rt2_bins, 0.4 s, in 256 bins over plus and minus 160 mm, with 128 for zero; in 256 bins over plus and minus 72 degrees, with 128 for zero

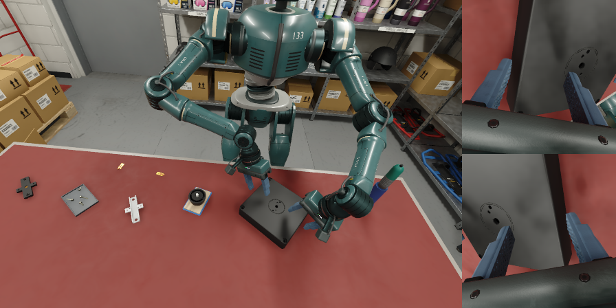R 452 -15 64, 25 32 -91, -55 -73 -41, 62. L 550 117 65, -25 -32 -91, -55 -73 41, 62. Base. Camera 901 -111 677, -70 -2 -71, -8 100 5

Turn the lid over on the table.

0 131 131 117 128 128 128 112 126 124 116 128 128 128 112 128 128 128
